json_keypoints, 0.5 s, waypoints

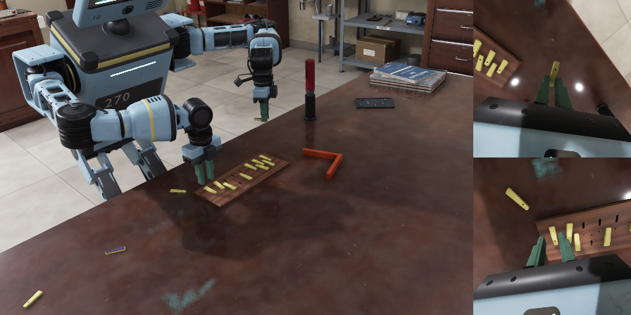R 527 -31 56, 0 0 -100, -4 100 0, 26. L 440 318 102, 0 0 -100, -50 87 0, 12. Base. Camera 1441 -691 731, -66 57 -48, 68 72 -8
{"right": {"points": [527.5, -30.9, 176.1, 528.1, -54.1, 56.1, 526.4, -8.1, 56.0]}, "left": {"points": [440.3, 318.5, 222.1, 432.1, 332.1, 102.1, 448.2, 304.3, 102.2]}, "base": [0.0, 0.0, 0.000]}

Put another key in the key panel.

{"right": {"points": [538.0, -227.7, 176.4, 528.4, -249.0, 56.4, 546.9, -206.8, 56.3]}, "left": {"points": [440.3, 318.4, 222.2, 435.0, 326.9, 102.2, 445.2, 309.3, 102.2]}, "base": [0.0, -0.1, 0.000]}
